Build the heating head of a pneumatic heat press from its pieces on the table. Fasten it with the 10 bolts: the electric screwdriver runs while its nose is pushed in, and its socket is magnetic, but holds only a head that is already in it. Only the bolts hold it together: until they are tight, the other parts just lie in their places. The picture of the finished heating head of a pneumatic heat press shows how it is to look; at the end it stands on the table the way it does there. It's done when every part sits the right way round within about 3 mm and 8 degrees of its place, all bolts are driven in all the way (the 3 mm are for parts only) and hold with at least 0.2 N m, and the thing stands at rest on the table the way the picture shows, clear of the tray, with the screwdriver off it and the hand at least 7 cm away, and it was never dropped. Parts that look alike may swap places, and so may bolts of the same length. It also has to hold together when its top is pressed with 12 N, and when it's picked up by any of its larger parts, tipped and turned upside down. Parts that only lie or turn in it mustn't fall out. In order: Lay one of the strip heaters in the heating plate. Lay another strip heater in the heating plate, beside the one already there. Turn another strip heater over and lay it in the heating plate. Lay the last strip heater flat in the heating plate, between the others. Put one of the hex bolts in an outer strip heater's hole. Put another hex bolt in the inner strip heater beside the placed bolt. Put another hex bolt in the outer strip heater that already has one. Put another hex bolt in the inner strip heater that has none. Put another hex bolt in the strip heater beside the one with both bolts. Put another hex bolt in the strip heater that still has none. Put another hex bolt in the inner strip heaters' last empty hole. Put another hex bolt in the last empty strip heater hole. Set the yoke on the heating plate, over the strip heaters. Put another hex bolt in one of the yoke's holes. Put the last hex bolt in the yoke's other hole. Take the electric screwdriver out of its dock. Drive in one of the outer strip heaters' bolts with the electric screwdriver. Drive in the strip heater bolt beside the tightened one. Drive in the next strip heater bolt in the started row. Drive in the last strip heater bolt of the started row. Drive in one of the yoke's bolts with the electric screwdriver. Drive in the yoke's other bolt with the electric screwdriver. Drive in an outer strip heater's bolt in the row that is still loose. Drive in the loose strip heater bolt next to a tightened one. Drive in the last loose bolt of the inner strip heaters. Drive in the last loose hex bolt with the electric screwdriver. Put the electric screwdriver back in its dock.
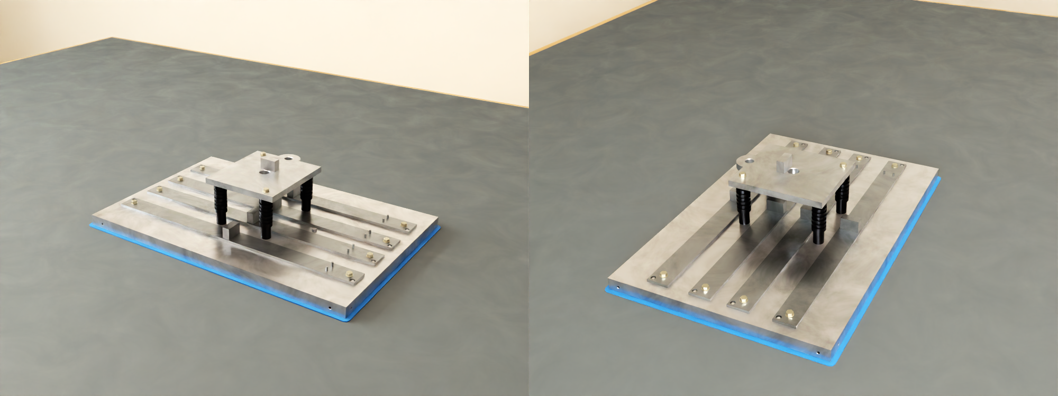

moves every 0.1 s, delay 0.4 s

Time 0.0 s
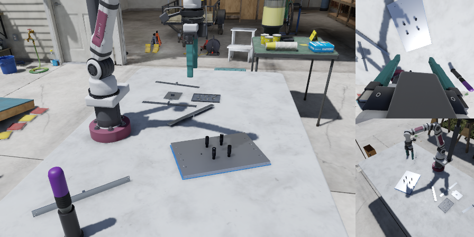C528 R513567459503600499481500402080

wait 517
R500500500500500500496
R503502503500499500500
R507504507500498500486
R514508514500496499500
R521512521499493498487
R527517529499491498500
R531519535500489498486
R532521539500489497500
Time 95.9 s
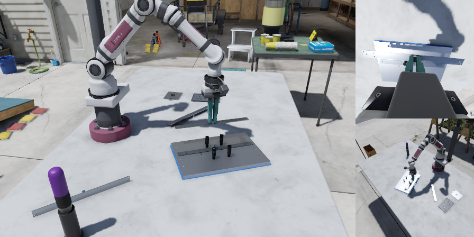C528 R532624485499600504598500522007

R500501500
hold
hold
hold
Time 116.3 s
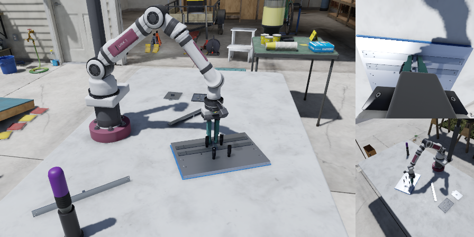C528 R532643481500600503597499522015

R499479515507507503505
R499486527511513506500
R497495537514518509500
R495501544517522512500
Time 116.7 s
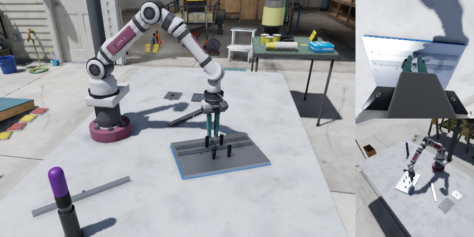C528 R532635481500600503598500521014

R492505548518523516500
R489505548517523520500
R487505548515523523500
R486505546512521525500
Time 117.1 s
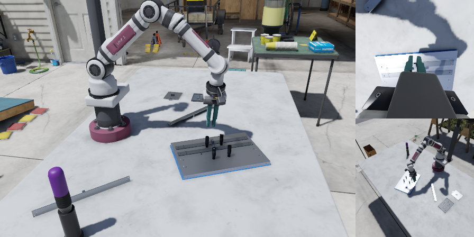C528 R531630491494598517600506505010

R485506543510520528500
R484505541508518530500
R483505539505515530500
R484507533503512527500
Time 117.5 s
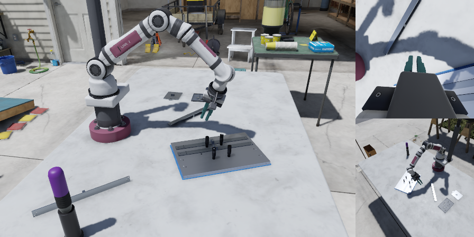C528 R528632509478588542591534477010

R487509525502509522500
R491510517501505515500
R495511510501503509500
R498510504
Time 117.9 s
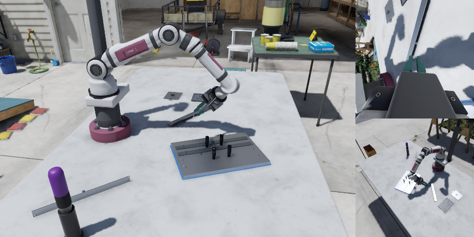C528 R522635526458570558561569461010

R500508501
hold
hold
hold
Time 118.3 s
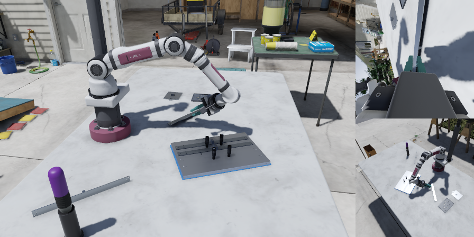C528 R518640533448558563540581458010

hold
hold
hold
hold
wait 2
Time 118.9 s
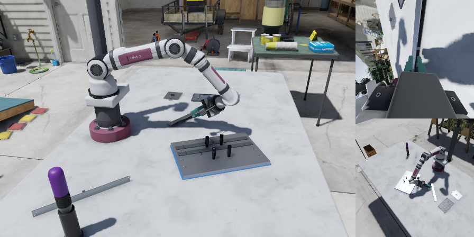C528 R518642533448557563539582458010

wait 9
R500501501
R499503502
R498505503
R496508505500499500500
R496507506
R496504505
R496502504
R496501504
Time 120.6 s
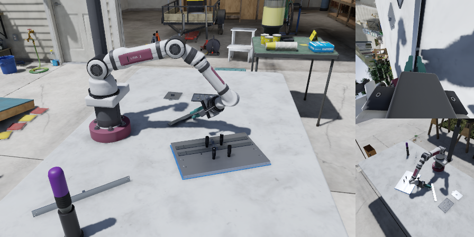C528 R517643534448557563539582458010

R497500504
R497500504
hold
hold
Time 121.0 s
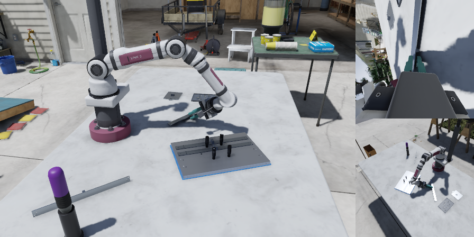C528 R515645536447557563539582458010

hold
R500500500500500500490
hold
hold
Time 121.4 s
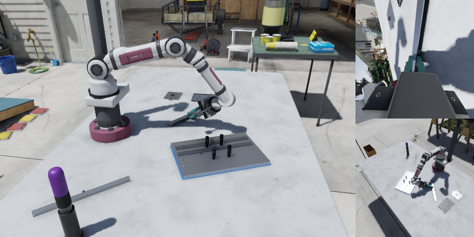C528 R514645538448557563539582458010

hold
hold
hold
hold
R500502499
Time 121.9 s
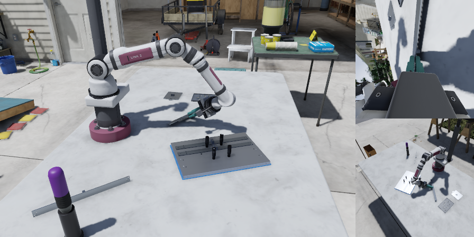C528 R514645538447557563539582459003

R500501499
R499501500
R499500500
R499500500
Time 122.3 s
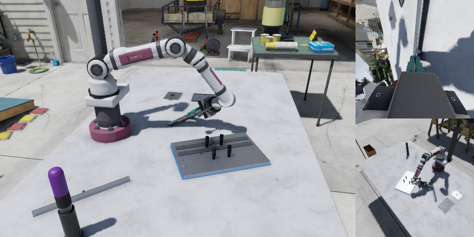C528 R514645538447556564539583459002

hold
R500500500
hold
hold
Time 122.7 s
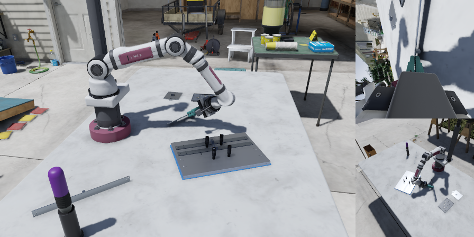C528 R514644538447557563539582459002

hold
hold
hold
hold
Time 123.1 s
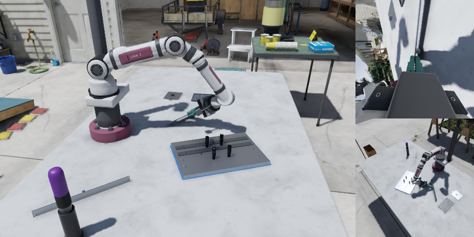C528 R513644538447557563539582458002

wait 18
R500499500
R500495500
R500487500498501501500
R500478500495501502500
R500469500490502505500
R499460501484505507500
